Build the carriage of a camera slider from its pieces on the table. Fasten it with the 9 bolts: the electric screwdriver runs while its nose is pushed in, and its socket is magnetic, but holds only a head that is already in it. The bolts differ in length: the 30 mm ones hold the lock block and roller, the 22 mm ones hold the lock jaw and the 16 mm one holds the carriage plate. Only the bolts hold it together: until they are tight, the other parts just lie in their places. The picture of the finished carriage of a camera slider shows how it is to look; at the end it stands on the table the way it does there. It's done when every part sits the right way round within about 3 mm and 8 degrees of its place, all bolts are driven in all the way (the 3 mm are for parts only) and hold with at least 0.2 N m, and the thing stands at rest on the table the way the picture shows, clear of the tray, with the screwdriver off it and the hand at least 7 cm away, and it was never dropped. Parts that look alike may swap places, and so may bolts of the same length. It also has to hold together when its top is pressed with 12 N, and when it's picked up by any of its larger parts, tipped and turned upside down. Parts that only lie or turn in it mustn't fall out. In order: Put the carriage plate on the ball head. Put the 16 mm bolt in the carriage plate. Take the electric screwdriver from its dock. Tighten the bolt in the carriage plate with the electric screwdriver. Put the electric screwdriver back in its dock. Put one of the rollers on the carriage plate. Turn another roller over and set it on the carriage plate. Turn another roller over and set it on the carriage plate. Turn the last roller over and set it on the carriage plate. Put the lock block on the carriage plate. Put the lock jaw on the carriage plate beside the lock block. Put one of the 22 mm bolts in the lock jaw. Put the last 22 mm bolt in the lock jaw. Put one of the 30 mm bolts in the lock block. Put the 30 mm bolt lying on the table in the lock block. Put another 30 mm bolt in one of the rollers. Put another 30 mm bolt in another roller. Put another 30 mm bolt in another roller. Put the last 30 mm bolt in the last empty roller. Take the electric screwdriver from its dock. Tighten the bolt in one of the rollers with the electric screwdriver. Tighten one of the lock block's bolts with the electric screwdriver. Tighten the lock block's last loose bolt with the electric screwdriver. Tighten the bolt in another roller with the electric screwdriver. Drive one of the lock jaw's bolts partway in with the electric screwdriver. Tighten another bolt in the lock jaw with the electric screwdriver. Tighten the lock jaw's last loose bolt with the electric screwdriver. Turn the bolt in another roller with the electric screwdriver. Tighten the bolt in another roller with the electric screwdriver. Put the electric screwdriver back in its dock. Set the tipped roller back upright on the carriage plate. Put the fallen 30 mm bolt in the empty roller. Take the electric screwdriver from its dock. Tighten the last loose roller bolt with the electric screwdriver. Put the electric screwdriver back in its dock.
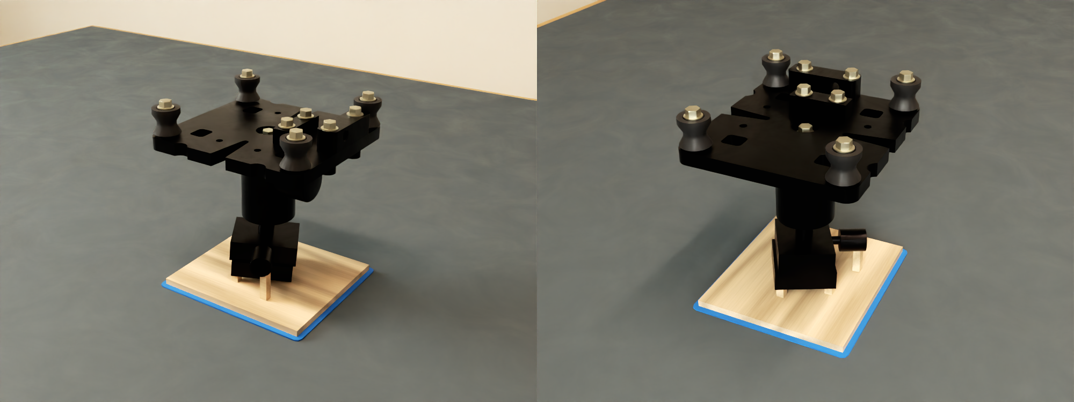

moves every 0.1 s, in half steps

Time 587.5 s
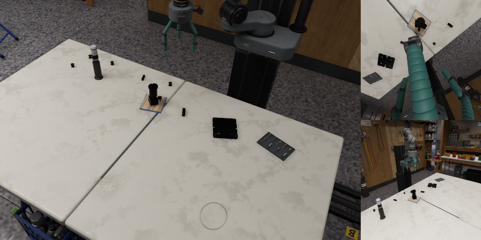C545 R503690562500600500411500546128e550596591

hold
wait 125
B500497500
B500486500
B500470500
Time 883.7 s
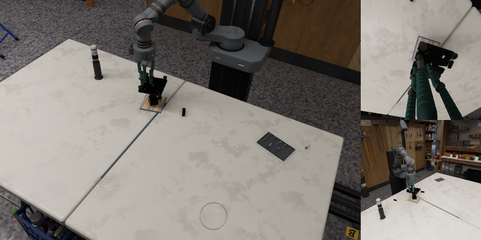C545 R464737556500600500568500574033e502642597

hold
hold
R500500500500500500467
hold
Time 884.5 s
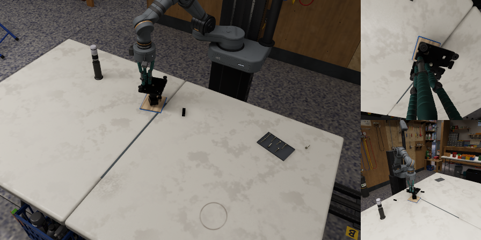C545 R464738556500600500568500574020e501642596

hold
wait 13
R500498500
R500486500
R502468501500498500500
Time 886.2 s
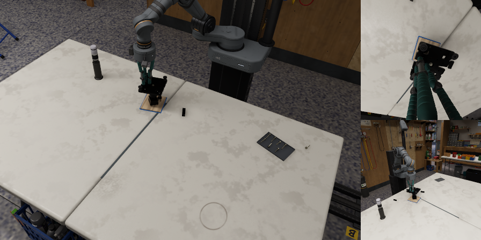C545 R464736556500600500568500574019e502642597

R504468498507486504500
R507478493516472508500
R510490488523458512500
R512494489528448515500
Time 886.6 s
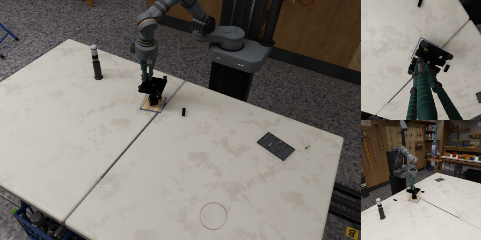C545 R465731555494599508553496585019e505640593

R515494488534440517500
R517492485540436516500
R516494482544436513500
R518494483546436510500
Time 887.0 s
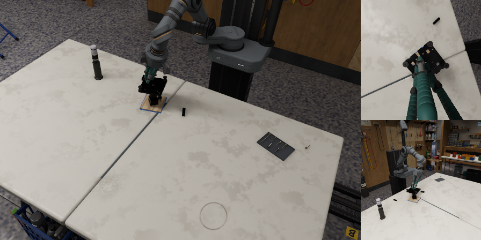C545 R468730552475593528511474596019e513641580

R520494484551438506500
R518494483553440505500
R516498482558444501500
R518500483560446498500
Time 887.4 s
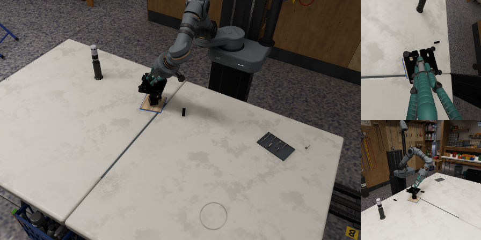C545 R472729548456577545473440575019e521645565

R518500483563450494500
R518498483565454494500
R518498483566460492500
R517500480570464490500
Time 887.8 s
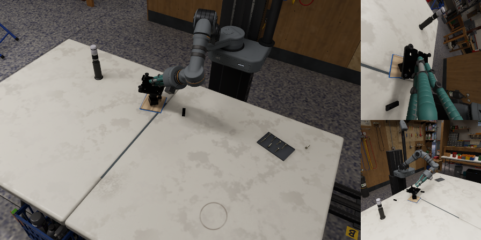C545 R476728545441555559450417526019e529654548

R517500480571468488500
R517502480572472486500
R517502485569476484500
R514502485566482485500
